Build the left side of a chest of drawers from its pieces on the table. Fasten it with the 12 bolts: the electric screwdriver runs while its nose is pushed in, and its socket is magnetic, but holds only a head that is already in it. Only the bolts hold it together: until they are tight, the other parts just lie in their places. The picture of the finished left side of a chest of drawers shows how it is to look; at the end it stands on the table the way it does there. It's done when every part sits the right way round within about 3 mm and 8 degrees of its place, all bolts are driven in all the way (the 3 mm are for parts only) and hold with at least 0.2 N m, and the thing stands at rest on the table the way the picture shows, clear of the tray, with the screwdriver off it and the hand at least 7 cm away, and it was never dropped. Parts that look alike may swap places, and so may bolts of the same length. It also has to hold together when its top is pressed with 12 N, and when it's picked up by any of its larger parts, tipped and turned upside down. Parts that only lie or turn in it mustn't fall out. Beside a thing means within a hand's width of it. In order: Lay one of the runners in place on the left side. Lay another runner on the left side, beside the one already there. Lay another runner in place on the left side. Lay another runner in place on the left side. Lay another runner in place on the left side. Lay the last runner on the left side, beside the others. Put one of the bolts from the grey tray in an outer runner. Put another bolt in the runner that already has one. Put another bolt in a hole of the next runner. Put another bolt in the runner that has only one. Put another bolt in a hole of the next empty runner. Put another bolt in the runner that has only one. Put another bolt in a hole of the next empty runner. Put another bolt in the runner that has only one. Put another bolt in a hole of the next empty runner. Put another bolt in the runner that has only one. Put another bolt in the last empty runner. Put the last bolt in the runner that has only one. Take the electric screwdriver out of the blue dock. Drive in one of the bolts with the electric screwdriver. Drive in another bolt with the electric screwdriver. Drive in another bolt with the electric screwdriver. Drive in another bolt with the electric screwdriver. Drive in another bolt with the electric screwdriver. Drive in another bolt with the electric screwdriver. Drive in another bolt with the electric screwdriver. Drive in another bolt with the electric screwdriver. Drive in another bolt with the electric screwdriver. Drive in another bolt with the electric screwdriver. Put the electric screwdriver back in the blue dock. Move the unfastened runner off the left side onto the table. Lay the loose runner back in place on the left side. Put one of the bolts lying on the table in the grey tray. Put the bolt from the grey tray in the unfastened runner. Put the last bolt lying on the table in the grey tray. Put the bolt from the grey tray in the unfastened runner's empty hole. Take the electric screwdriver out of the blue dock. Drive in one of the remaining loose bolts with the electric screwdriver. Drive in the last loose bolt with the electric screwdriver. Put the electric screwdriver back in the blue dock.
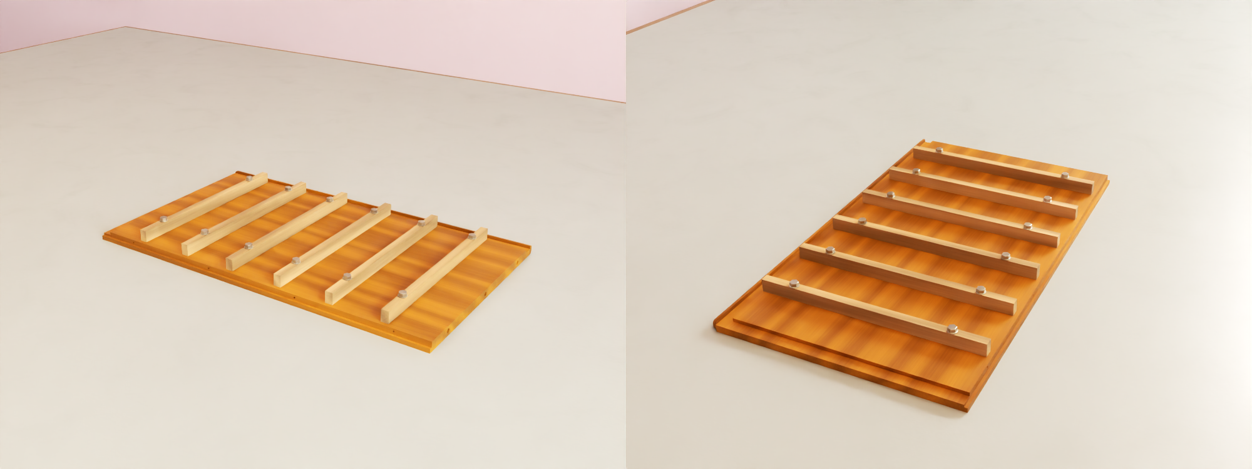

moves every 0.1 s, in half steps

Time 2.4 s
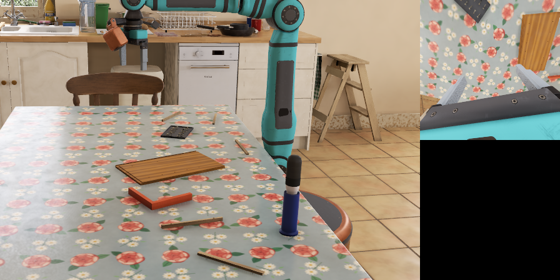C517 R437588732501600500569499427110

R503498499
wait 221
B500505500
B501514500
B502524500
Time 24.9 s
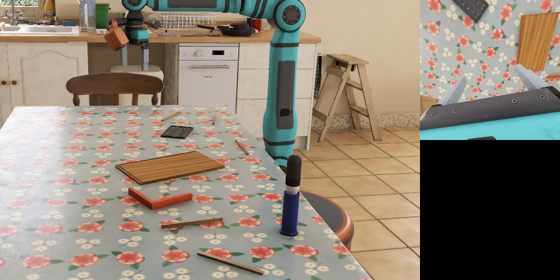C517 R439588730501600500568499427110

B503533500
B504542499
B505550499
B505557499
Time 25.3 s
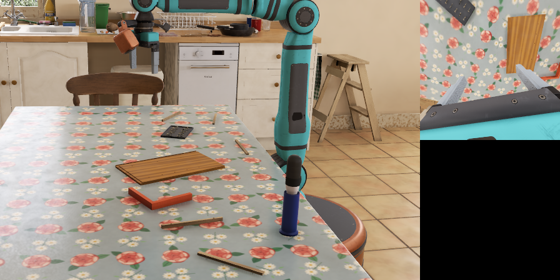C517 R448588719501600500568499427110

B506563500
B506568500
B507572500
B507575499
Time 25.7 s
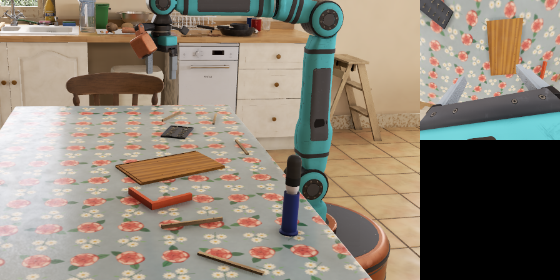C517 R466588695501600500568499427110

B507577499
B506576499
B506575499
B507572499
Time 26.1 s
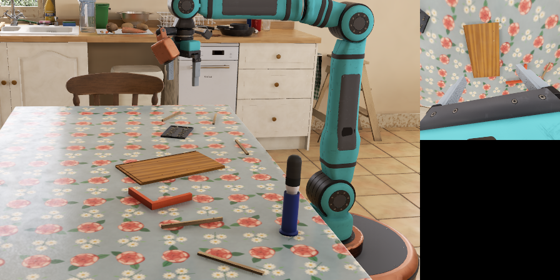C517 R485588672501600500568499427110

B507568500
R502498501 B506563500
B505557500
B504550499
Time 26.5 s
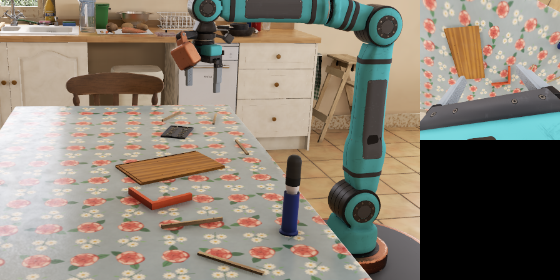C517 R500588652501600500568500427110

B503541500
B503532500
B502523500
B501513499
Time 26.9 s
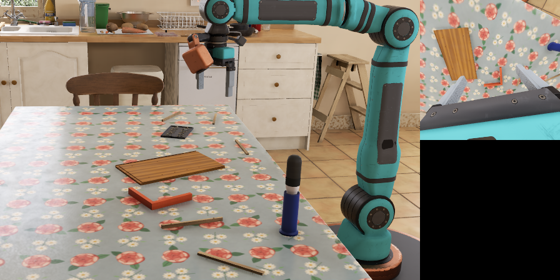C517 R507588642501600500568500427110

hold
hold
hold
hold
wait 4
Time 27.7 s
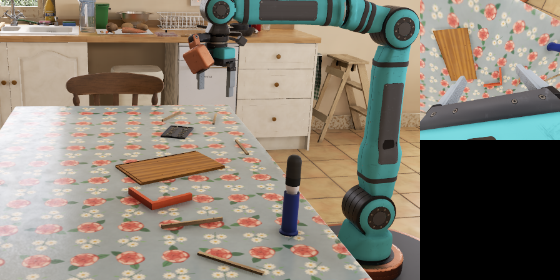C517 R508588643501600500568499427110

hold
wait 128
R501500498500500500496
R499510487500502500500
R497522472501504498494
